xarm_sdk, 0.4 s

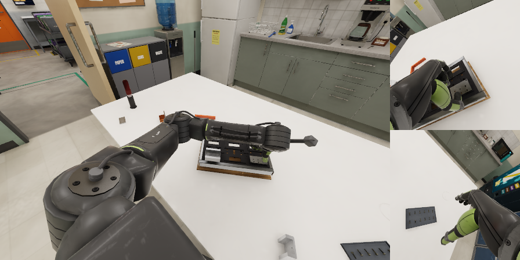R 484 -328 262, 1 0 -100, 98 18 1, 96, tips 15 -12 123, 21 106 124, 4 106 125, -13 107 122, -28 104 102. L 544 136 102, 6 -9 -99, -80 -60 1, 26, tips 17 -19 107, 16 -75 108, 6 -43 74, -10 -40 66, -21 -39 59. Base. Head 45 42. Camera 81 58 583, 52 53 -67, 71 -71 0
right.set_servo_cartesian([483.8, -328.0, 262.2, 179.6, 0.1, 100.1])
right.set_gripper_position(850)
right.move_thumb(15.1, -12.0, 123.1)
right.move_index(21.1, 105.7, 124.2)
right.move_middle(4.0, 106.2, 125.3)
right.move_ring(-12.5, 106.7, 121.6)
right.move_little(-28.1, 104.4, 102.2)
left.set_servo_cartesian([544.4, 136.4, 101.6, 179.5, -6.2, -53.2])
left.set_gripper_position(227)
left.move_thumb(16.8, -18.5, 106.6)
left.move_index(16.5, -74.8, 107.9)
left.move_middle(6.0, -43.4, 73.8)
left.move_ring(-10.1, -40.4, 65.9)
left.move_little(-21.2, -38.8, 59.5)
base.move(0.0, 0.0, 0.0)
head.move(45.1, 42.0)

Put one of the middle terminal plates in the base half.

right.set_servo_cartesian([483.8, -327.7, 262.2, 179.6, 0.1, 100.1])
right.move_thumb(14.9, -11.9, 123.1)
right.move_middle(3.9, 106.2, 125.3)
right.move_ring(-12.6, 106.7, 121.6)
right.move_little(-28.2, 104.3, 102.2)
left.set_servo_cartesian([544.6, 136.2, 105.6, 179.5, -6.2, -53.3])
left.set_gripper_position(249)
left.move_thumb(16.8, -16.5, 111.6)
left.move_index(16.5, -79.8, 114.9)
left.move_middle(6.0, -43.4, 80.8)
left.move_ring(-10.1, -40.5, 66.0)
left.move_little(-21.6, -39.2, 58.7)
base.move(0.1, -0.1, 0.0)
head.move(45.0, 42.0)
